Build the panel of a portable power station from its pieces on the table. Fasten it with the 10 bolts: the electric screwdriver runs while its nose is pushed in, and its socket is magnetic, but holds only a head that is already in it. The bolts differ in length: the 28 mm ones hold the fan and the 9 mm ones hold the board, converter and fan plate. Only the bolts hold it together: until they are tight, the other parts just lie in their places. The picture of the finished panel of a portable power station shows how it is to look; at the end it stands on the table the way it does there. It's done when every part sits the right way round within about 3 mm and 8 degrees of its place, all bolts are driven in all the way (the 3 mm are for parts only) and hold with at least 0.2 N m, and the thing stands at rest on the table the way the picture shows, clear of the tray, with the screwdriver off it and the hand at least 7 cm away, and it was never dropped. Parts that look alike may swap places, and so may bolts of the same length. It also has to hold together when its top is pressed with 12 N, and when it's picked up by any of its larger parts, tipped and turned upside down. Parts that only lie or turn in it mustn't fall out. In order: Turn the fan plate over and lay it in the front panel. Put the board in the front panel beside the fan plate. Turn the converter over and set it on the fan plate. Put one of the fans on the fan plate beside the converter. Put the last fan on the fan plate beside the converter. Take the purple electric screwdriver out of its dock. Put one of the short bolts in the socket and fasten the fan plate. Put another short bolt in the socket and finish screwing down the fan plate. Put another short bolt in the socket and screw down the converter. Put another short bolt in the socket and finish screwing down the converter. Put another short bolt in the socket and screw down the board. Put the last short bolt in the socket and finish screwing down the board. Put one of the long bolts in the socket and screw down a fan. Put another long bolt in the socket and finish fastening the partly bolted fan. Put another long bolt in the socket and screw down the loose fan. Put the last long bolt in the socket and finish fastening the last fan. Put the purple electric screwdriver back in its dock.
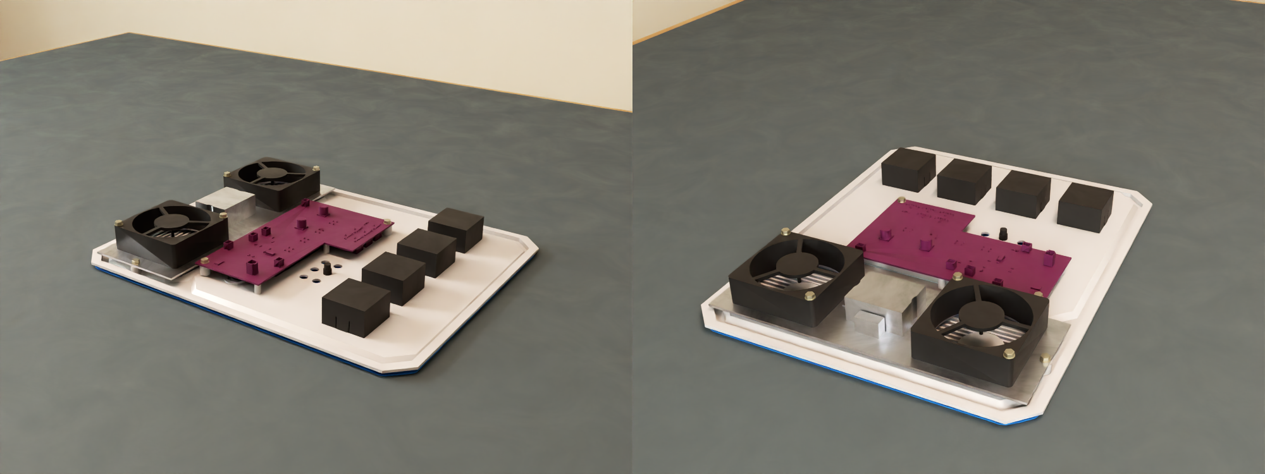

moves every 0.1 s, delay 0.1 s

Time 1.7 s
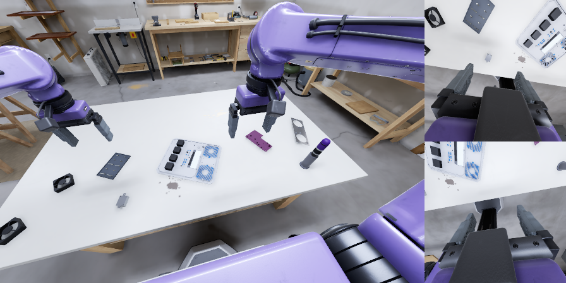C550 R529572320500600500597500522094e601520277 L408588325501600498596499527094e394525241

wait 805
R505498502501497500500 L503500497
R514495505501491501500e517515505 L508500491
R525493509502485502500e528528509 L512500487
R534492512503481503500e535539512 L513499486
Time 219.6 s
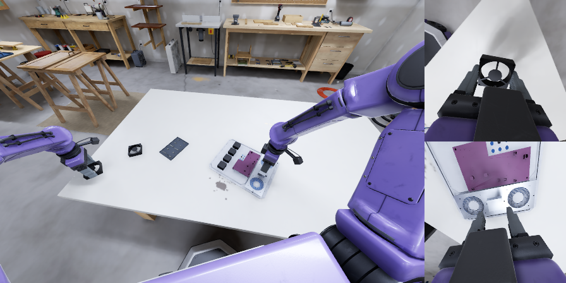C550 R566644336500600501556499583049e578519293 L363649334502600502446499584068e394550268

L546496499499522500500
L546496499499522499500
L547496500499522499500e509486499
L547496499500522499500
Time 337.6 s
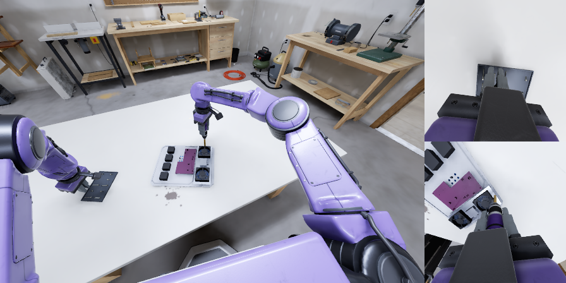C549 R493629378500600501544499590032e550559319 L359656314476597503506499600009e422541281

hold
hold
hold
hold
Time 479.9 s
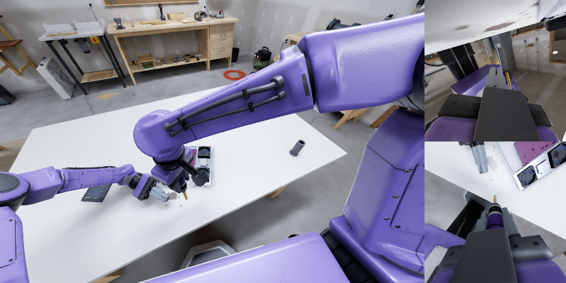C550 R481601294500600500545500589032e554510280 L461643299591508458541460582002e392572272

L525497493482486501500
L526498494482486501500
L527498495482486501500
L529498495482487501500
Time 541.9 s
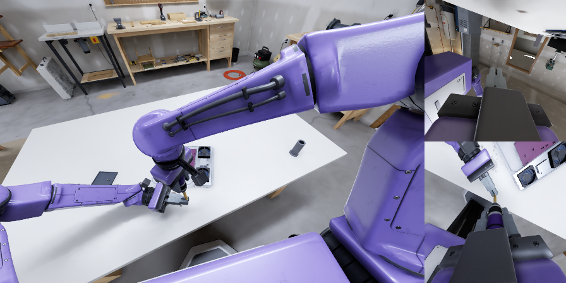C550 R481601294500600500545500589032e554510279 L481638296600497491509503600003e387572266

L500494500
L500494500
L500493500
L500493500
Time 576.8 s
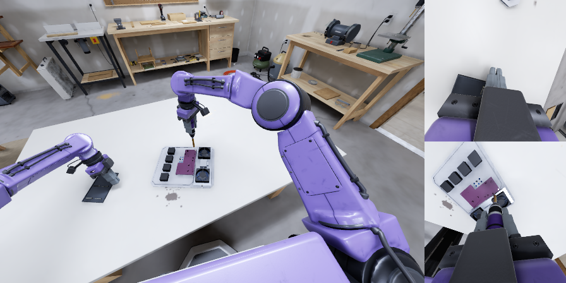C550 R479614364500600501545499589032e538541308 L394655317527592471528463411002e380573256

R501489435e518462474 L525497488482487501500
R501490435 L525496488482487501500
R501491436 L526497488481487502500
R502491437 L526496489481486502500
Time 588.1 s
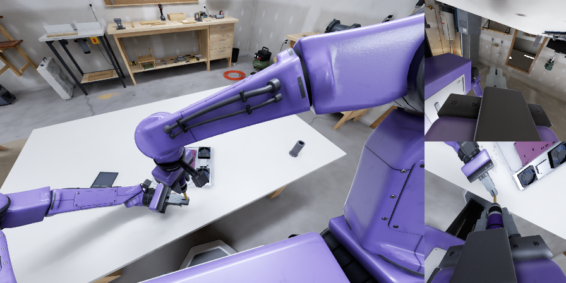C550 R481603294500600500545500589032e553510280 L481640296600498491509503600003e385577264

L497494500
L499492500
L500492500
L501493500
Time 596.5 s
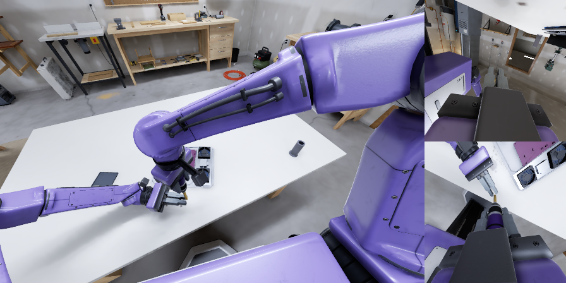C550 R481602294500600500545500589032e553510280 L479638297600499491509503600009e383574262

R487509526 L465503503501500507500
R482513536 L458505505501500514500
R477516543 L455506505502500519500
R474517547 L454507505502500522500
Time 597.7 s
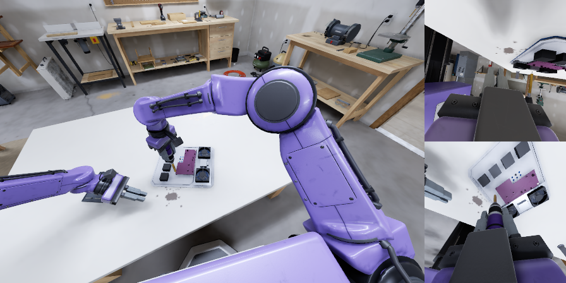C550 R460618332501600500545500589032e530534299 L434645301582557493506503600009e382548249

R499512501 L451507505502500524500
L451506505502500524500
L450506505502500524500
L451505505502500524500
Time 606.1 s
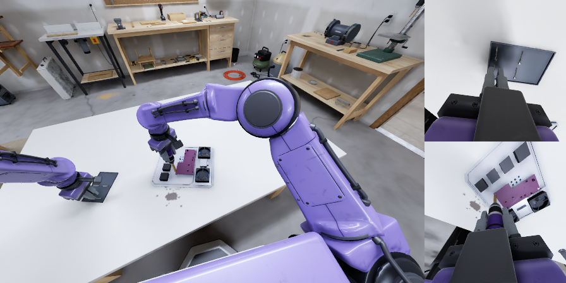C550 R459624335500600500545500589032e528538301 L372659307496600501504499600009e403535265

R500505500
hold
R500501499
hold
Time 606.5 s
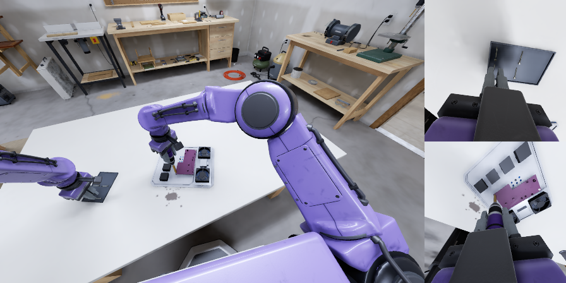C550 R459626335500600500545500589032e527539301 L372659307496600501504499600009e403535265

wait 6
R500500500
R500502500
R500503500
R501502500
hold
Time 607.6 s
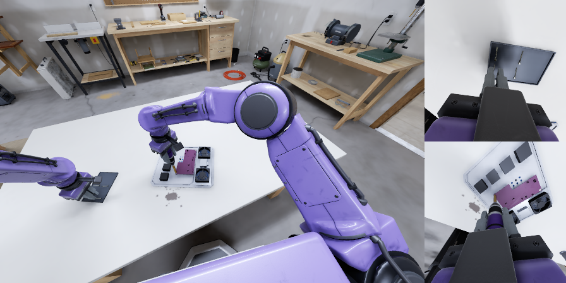C550 R459627335500600500545500589032e527540301 L372659307496600501504499600009e403535265

hold
hold
R500499500
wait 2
R500501500
R500503500
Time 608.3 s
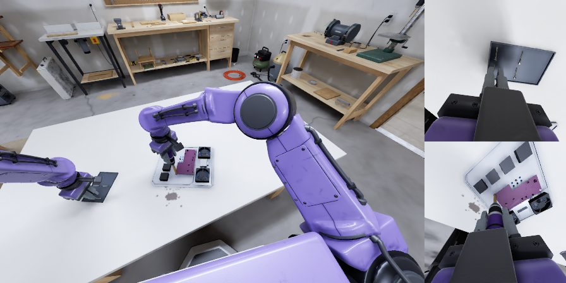C550 R459627335500600500545500589032e527540301 L372659307496600501504499600009e403535265

R500505500
R501506500
R501507500
R500505500
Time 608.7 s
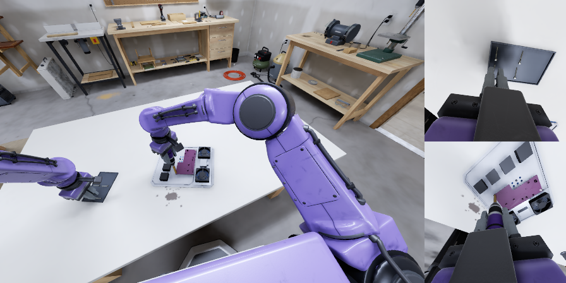C550 R459628335500600500545500589032e527540302 L372658307496600501504499600009e402535265

L500500501
hold
hold
hold
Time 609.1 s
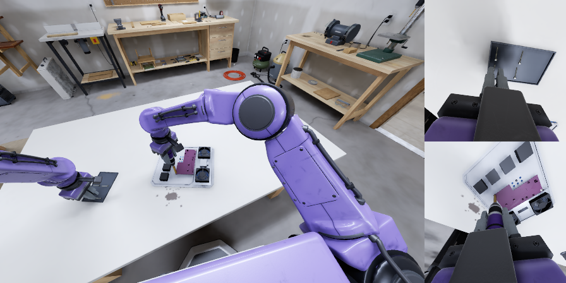C550 R459629335500600500545500589032e526541302 L372658307496600501504499600009e402535265

hold
Re495496494
R501504500
R500505500
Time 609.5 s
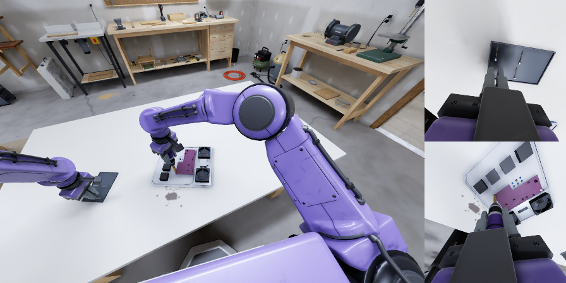C550 R459629335500600500545500589032e526540302 L372658307496600501504499600009e402535265

hold
R500505500
hold
hold
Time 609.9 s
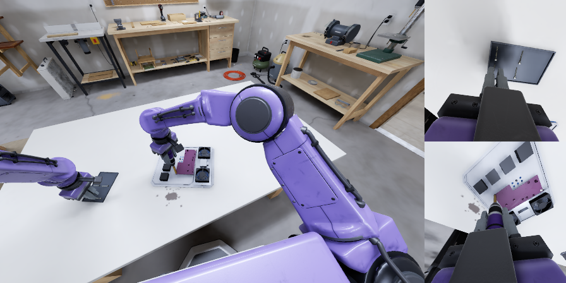C549 R459629335500600500545500589032e525540301 L372659307496600501504499600009e402535266

hold
R500505500
hold
hold
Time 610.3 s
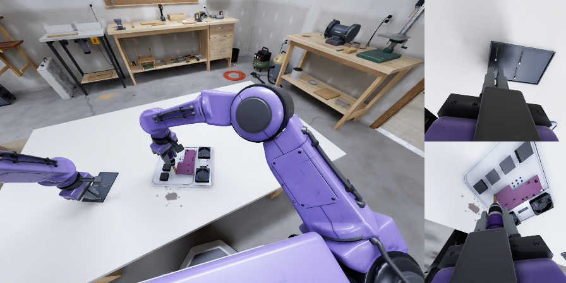C550 R459629335500600500545500589032e525540301 L372659307496600501504499600009e402535266

R501505500
hold
hold
hold
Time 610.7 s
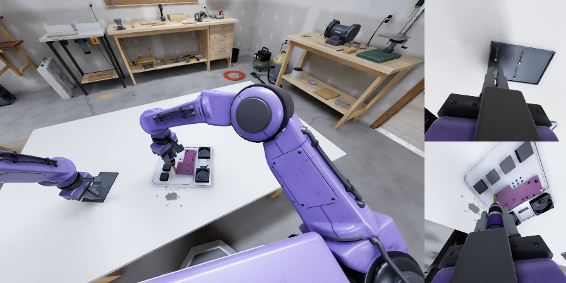C550 R459630335500600500545500589032e525540301 L372659307496600501504499600009e402535266

R500505500
hold
hold
hold
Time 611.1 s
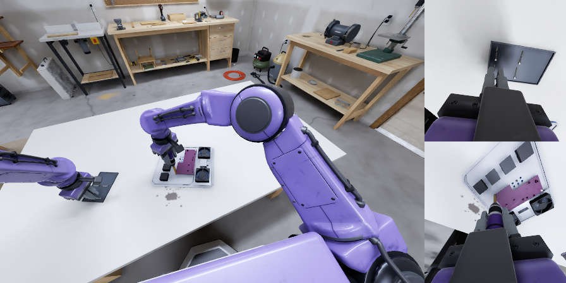C550 R459630335500600500545500589032e525540301 L372659307496600501504499600009e402535266

R500505500
hold
hold
hold
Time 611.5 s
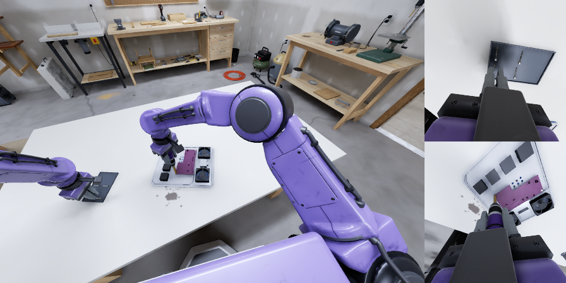C549 R459630335500600500545500589032e525540301 L372659307496600501504499600009e402535266

R500505500
hold
hold
R501505500
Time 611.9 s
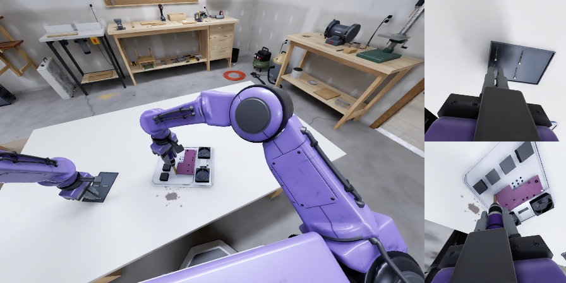C549 R459630335500600500545500589032e525540301 L372659307496600501504499600009e402535266

hold
hold
hold
R500505500
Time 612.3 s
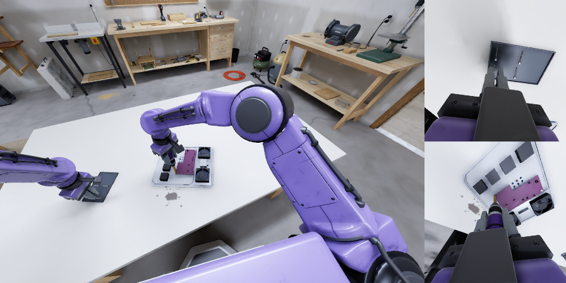C549 R459630335500600500545500589032e525540301 L372659307496600501504499600009e402535266

hold
hold
hold
hold
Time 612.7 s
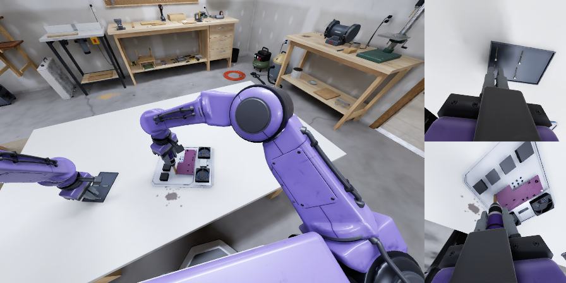C549 R459630335500600500545500589032e525540301 L372659307496600501504499600009e402535266

hold
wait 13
L500502501
L500506501
L500510501
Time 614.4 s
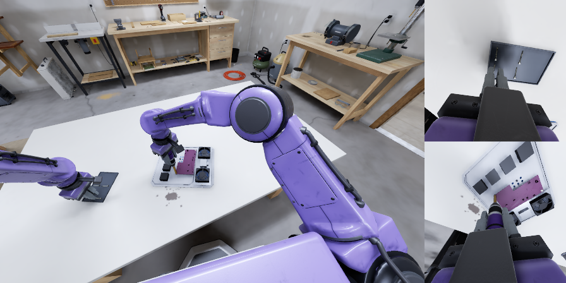C549 R459630335500600500545500589032e525540301 L372659307496600501504499600009e402535266

L500512500
R500506500 L501511500500499501500e497507503
L501507500
R500505500
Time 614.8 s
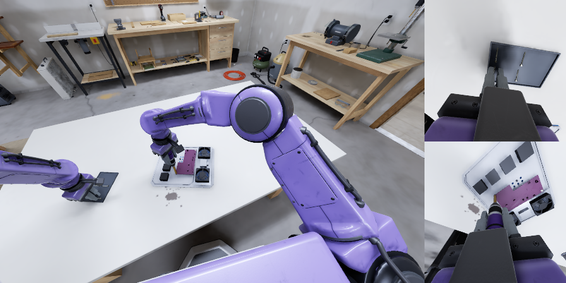C550 R459630335500600500545500589032e525540301 L372662307496600501503499600009e402537267

hold
hold
hold
hold
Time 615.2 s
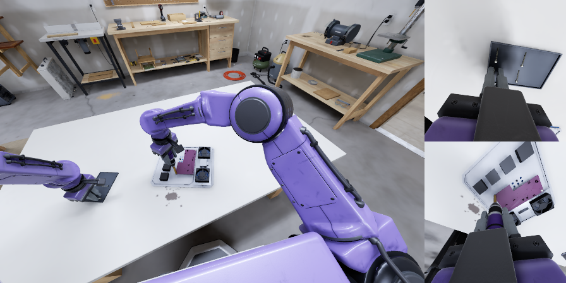C549 R459630335500600500545500589032e525540301 L373663307495600501503499600009e401538267

hold
L499502501
R501506500 L499504501
L499505501
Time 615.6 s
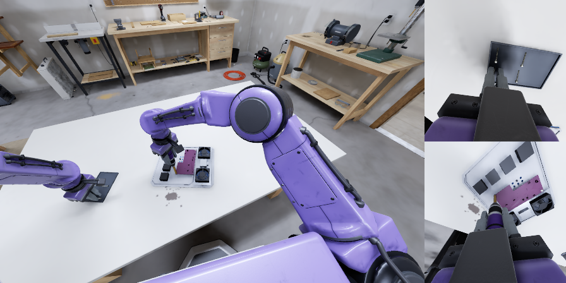C549 R459630335500600500545500589032e525540301 L372663307495600501503499600009e401538267

L500505501
L500505501
hold
hold
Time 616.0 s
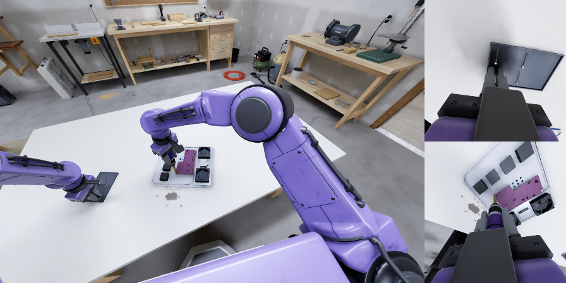C549 R459630335500600500545500589032e525540301 L372665307496600501503499600009e401539268

hold
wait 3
L500501501500500500497
hold
L500501501500500500497
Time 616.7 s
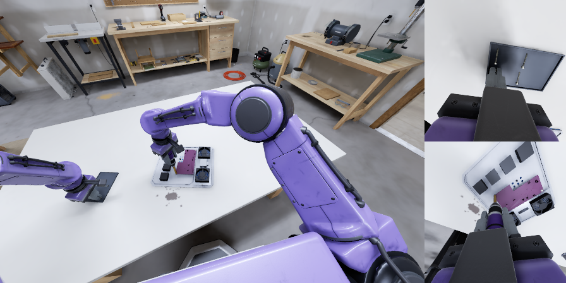C549 R459630335500600500545500589032e525540301 L372665307496600501503499600002e401539268

hold
hold
R500505500
hold
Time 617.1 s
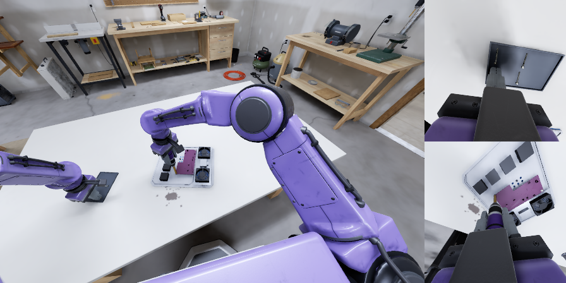C549 R459630335500600500545500589032e525540301 L372665307496600501503499600000e401539268

hold
hold
hold
R500506500 L499501500500500500507
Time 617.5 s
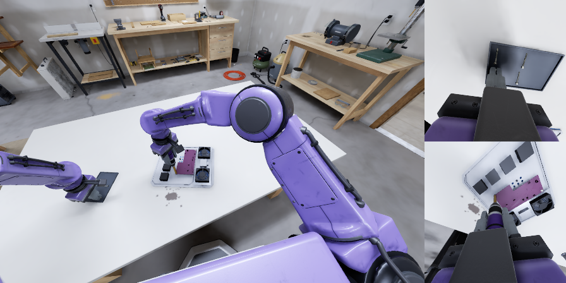C549 R459630335500600500545500589032e525540301 L372665307496600501503499600002e401539268

L499501500500500500514
L499501500500500500508
hold
L500501500
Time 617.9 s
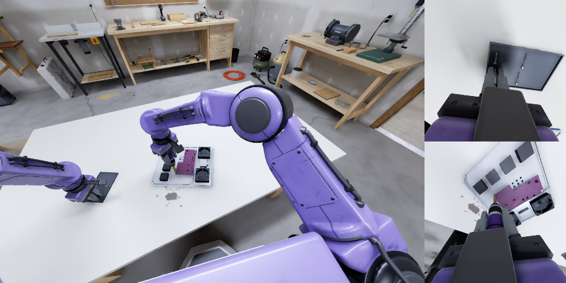C549 R458630335500600500545500589032e525540301 L372665307496600501503499600010e401539268

L500499501
L500493501
L500486501
R501505500 L500480500
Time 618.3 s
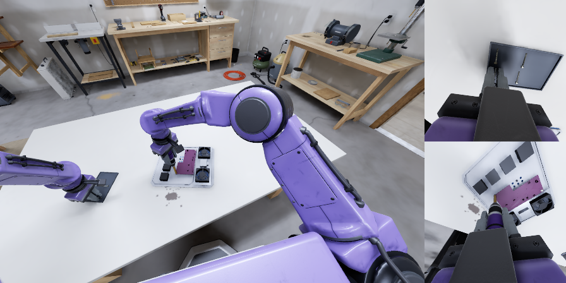C549 R459630335500600500545500589032e525540301 L372663307496600501503499600010e401538267

L500478500
L500481501
L500486501
R500506500 L500493501
